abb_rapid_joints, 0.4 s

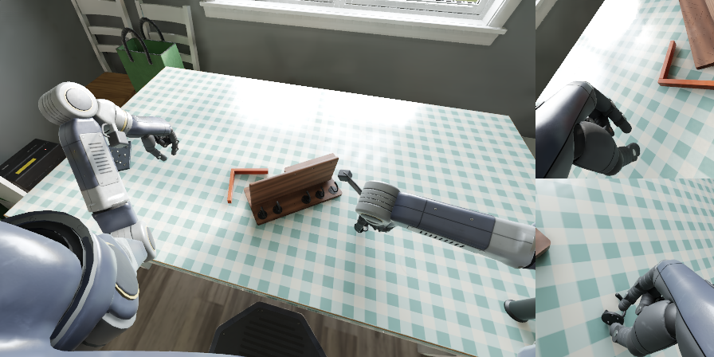R joints 39 76 -110 105 45 -88 120, 441 -175 31, -11 11 -99, 70 -70 -15, 8, tips 15 31 124, 15 63 125, 7 44 74, -10 40 65, -21 39 59. L joints 52 41 -11 95 47 -113 -45, 444 400 170, 0 0 -100, -86 50 0, 5, tips 15 -32 125, 16 -61 125, 6 -44 74, -10 -40 66, -22 -39 59. Torso joints 532. Base. Head 15 53. Camera 105 20 625, 58 16 -80, 26 -97 0
T_ROB_R: MoveAbsJ [39.3,76.0,-110.2,105.2,45.1,-88.1,120.1], vmax, fine, tool0;
T_ROB_R: g_MoveTo 7.9;
T_ROB_R: Set_thumb [14.5,30.5,124.0];
T_ROB_R: Set_index [15.3,62.7,125.0];
T_ROB_R: Set_middle [6.6,44.1,74.3];
T_ROB_R: Set_ring [-10.2,40.0,65.5];
T_ROB_R: Set_little [-21.2,39.2,59.1];
T_ROB_L: MoveAbsJ [51.8,40.6,-10.9,95.3,46.9,-113.1,-45.0], vmax, fine, tool0;
T_ROB_L: g_MoveTo 5.4;
T_ROB_L: Set_thumb [15.3,-32.1,124.6];
T_ROB_L: Set_index [15.8,-61.4,125.0];
T_ROB_L: Set_middle [6.1,-43.7,74.4];
T_ROB_L: Set_ring [-10.2,-40.4,65.9];
T_ROB_L: Set_little [-21.6,-39.2,59.3];
Set_torso [532.1];
Set_base [0.0,0.0,0.0];
Set_head [15.1,53.1];

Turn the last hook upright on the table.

T_ROB_R: MoveAbsJ [39.0,75.9,-110.1,105.0,45.2,-88.2,120.2], vmax, fine, tool0;
T_ROB_R: g_MoveTo 0.3;
T_ROB_R: Set_thumb [14.6,36.3,124.0];
T_ROB_R: Set_index [15.4,57.4,125.1];
T_ROB_R: Set_middle [6.6,44.0,74.3];
T_ROB_R: Set_ring [-10.2,40.5,65.1];
T_ROB_R: Set_little [-21.1,39.1,58.7];
T_ROB_L: g_MoveTo 5.2;
T_ROB_L: Set_thumb [15.3,-31.9,124.6];
T_ROB_L: Set_index [15.5,-60.8,125.2];
T_ROB_L: Set_middle [6.1,-43.6,74.4];
T_ROB_L: Set_ring [-10.2,-40.4,66.0];
T_ROB_L: Set_little [-21.5,-39.2,59.4];
Set_base [-0.1,-0.2,0.0];
